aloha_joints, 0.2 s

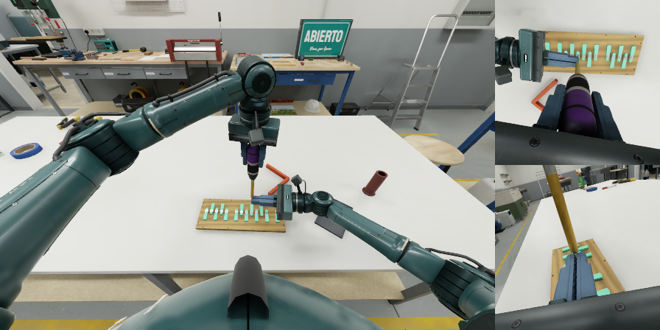R joints 30 37 -55 87 134 -41 85, 461 -25 95, 16 98 -14, 99 -17 0, 2. L joints 85 9 -71 85 82 -108 61, 462 -15 268, 2 0 -100, 22 98 0, 32. Torso joints 392. Base. Head 0 42. Camera 114 0 567, 74 0 -67, 0 -100 0
[1.480, 0.149, -1.232, 1.475, 1.431, -1.879, 1.061, 0.29, 0.527, 0.640, -0.953, 1.515, 2.344, -0.710, 1.483, 0.01, 0.392, 0.000, 0.000, 0.000, 0.003, 0.733]

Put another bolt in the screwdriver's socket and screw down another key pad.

[1.566, 0.181, -1.375, 1.480, 1.541, -1.752, 0.696, 0.00, 0.512, 0.625, -0.940, 1.492, 2.337, -0.724, 1.466, 0.00, 0.401, 0.000, 0.000, 0.000, 0.003, 0.733]
